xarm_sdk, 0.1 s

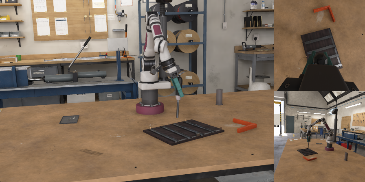R 405 59 181, 3 36 -93, 100 -1 3, 27. Camera 1698 -378 447, -97 17 -18, 18 98 -3
arm.set_servo_cartesian([404.8, 58.6, 180.9, 178.2, -21.3, 90.0])
arm.set_gripper_position(288)

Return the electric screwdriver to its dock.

arm.set_servo_cartesian([391.4, 101.1, 189.9, 178.7, -20.7, 95.3])
arm.set_gripper_position(2)
